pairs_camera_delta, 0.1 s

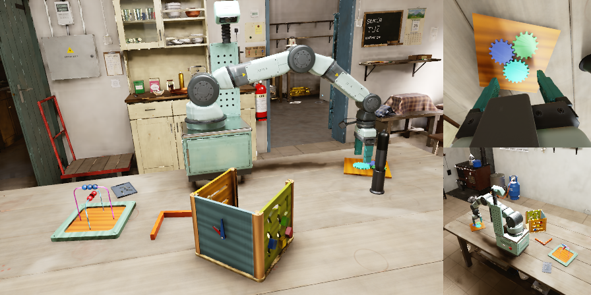R 580 34 1238, 6 94 32, -4 32 -95, 82. Camera 536, -6 -94 -33

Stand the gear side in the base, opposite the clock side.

position x=+0 y=+1 z=+0
